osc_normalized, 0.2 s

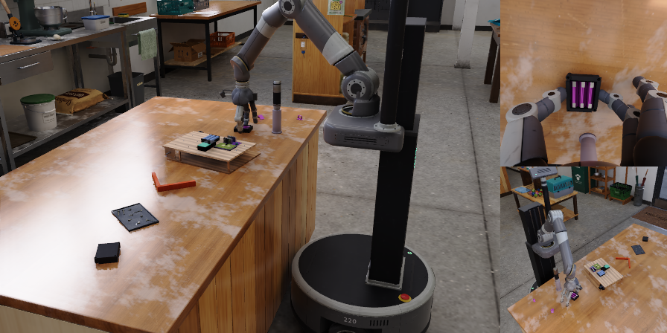R 587 -164 28, 0 0 -100, 5 -100 0, 53, tips 0 -42 176, 30 94 176, 0 35 178, -30 94 176. Base. Camera -168 1866 751, 31 -87 -39, -94 -33 -2

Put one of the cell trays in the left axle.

[0.008, 0.018, 0.106, 0.001, 0.000, 0.055, 0.49, 0.000, 0.000, 0.000, 0.000, 0.000, 0.000, 0.000, 0.000, 0.000, 0.000, 0.000, 0.000, 0.000, 0.000, 0.000]
